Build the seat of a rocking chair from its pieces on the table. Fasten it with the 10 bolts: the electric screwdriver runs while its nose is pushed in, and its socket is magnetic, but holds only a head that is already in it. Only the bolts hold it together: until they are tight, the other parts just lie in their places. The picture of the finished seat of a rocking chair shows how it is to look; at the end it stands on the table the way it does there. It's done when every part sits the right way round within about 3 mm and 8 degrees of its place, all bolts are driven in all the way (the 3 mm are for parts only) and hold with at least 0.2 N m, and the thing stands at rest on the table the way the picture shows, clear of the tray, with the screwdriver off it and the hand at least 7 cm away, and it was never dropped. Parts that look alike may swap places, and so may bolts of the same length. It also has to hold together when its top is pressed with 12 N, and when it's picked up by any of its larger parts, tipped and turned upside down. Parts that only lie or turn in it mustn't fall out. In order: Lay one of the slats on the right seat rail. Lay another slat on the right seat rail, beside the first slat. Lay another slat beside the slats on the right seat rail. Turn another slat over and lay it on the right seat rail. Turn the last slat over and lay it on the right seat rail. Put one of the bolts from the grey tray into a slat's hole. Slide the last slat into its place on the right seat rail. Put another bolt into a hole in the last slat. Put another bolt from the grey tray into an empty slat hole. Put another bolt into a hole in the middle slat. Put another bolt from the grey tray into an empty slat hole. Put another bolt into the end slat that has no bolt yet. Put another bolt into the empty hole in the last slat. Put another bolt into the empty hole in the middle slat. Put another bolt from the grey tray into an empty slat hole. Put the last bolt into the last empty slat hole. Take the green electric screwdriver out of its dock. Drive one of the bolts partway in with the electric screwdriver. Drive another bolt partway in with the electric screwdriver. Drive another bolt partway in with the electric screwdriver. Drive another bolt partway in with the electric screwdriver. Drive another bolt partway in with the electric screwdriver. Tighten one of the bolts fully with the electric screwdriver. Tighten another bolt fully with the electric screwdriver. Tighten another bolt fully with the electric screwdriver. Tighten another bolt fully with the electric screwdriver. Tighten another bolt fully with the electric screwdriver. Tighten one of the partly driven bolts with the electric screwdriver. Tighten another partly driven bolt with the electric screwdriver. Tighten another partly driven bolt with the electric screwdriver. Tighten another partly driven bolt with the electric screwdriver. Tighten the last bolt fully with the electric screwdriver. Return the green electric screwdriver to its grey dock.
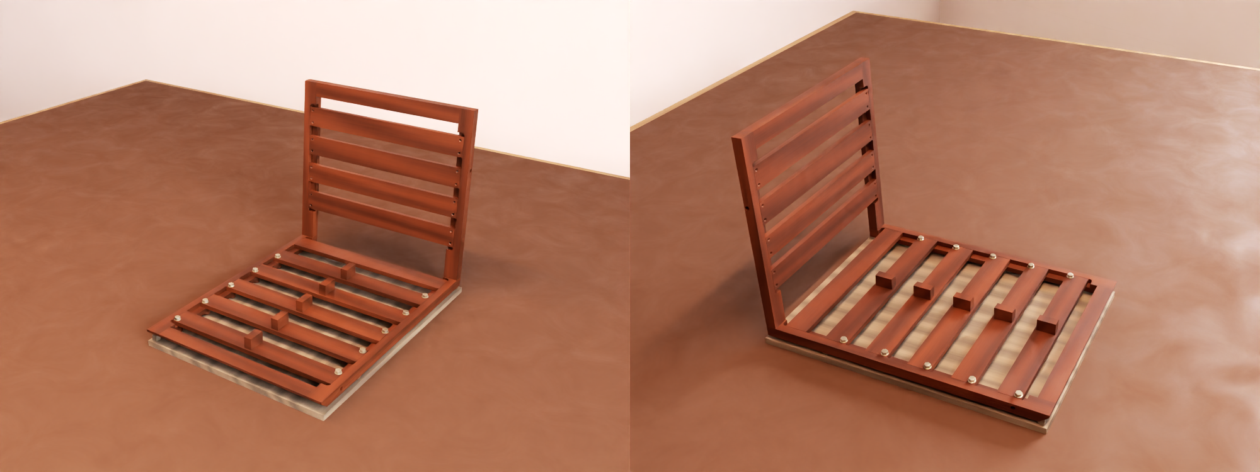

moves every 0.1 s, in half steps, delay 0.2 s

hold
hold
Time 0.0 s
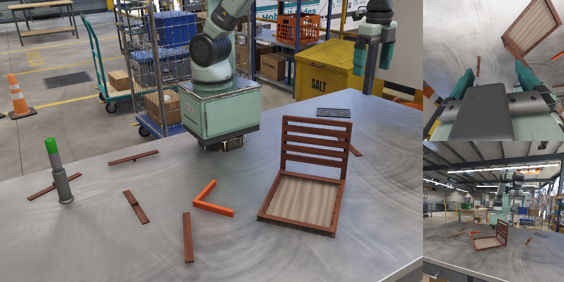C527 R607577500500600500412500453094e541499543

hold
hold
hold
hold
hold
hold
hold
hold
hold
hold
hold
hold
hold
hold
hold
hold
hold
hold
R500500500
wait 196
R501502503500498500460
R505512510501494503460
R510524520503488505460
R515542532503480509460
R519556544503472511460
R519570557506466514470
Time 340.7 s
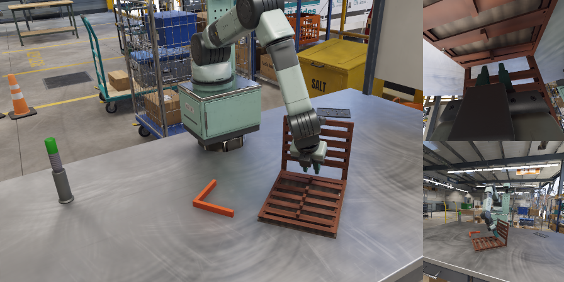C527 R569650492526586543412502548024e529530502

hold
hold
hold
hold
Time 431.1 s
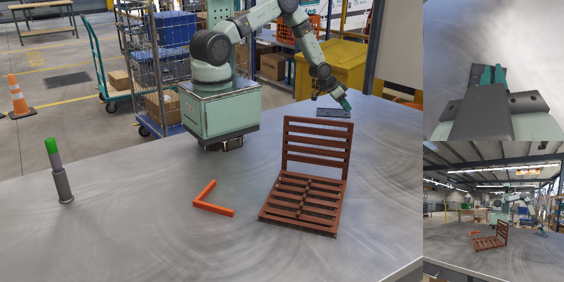C527 R644658628562578502503500400011e565542627

R497506501500500479500
R497506501501500484500
R500506500500500487500
R499508502500500494500
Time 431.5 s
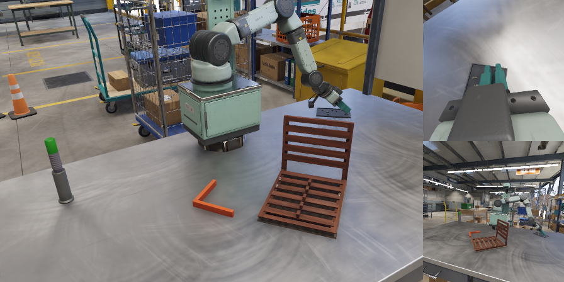C527 R643659628575566503504500400011e563548633

R498508499
R500506500
R500506500
R498504499
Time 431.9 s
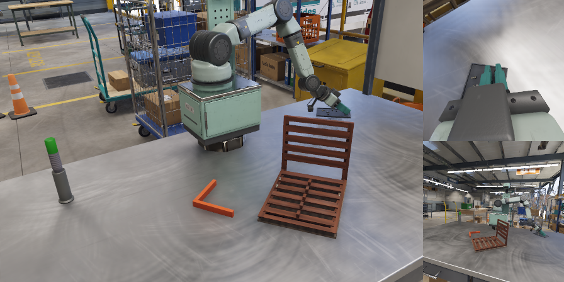C527 R643661628579562503504500400011e562551635

hold
R500502500
R500504500
hold
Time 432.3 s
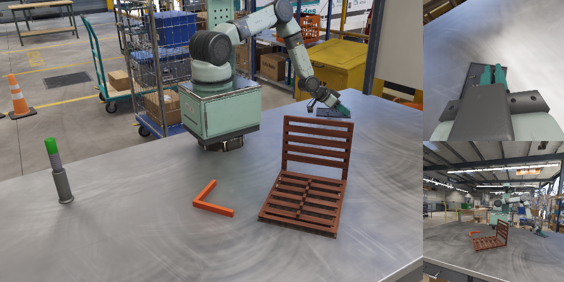C527 R643662628579562503504500400011e563552635

R500500500
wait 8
R500502500500500500496
hold
R498502499500500500496
hold
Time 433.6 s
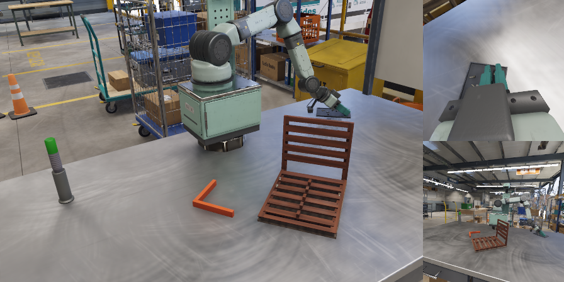C527 R643662628579562503504500400011e563552635

R500502500500500500497
hold
R500502500
hold
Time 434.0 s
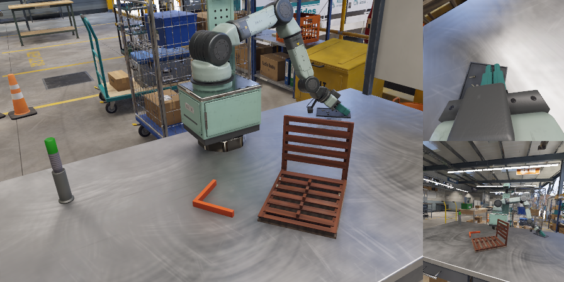C527 R643662628579561503504500400006e563552635

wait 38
R500496500
R500484500
R506468487499502502500
R515460467498504506500
R526460445499504510500
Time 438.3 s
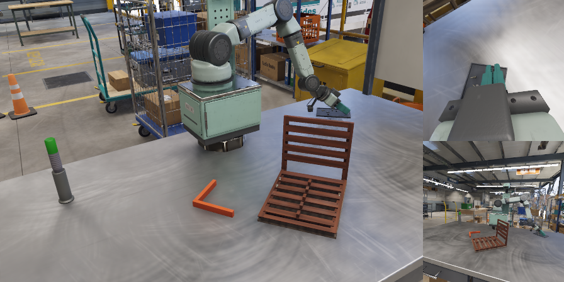C527 R643659627579562503504500400006e562551635

R534462427499506515500
R537468413499508516500
R534472408499510516500
R530476407501508517500
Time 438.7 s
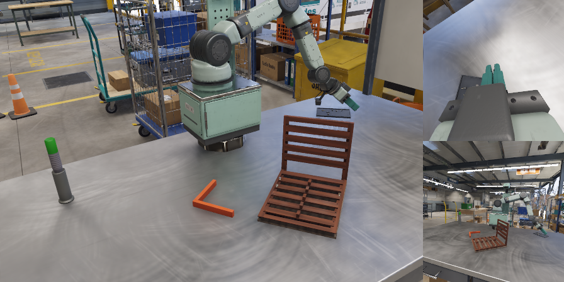C527 R649651614573568499499499400006e566541625

R528478402501508517500
R525480397501508517500
R521486397501508515500
R516488398503508516500
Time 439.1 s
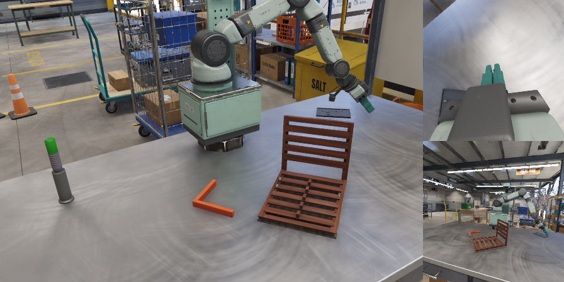C527 R656646593564577494493498400006e573534606

R512486397503508516500
R508484397504508514500
R504486396504508514500
R498488396504508514500
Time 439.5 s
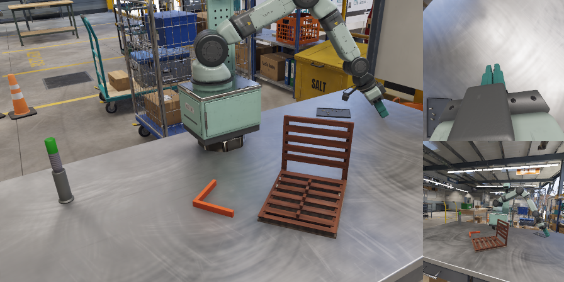C527 R659643571554584492487499401006e576530584

R492488396504508514500
R487488397506506514500
R486492401506506513500
R481494397505508512500
